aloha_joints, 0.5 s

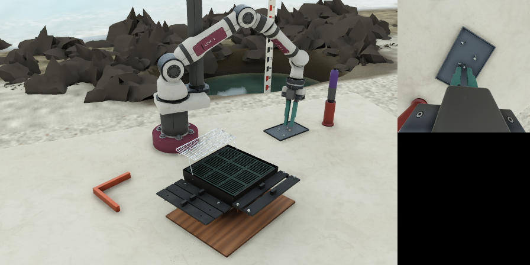R joints -88 54 81 -29 65 127, 49 438 28, 15 -17 -97, -76 -65 0, 12. Camera 1349 -300 773, -85 24 -47, 29 96 -3
[-1.545, 0.947, 1.409, -0.499, 1.128, 2.224, 0.15]

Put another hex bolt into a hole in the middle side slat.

[-1.547, 0.958, 1.417, -0.492, 1.103, 2.239, 0.15]
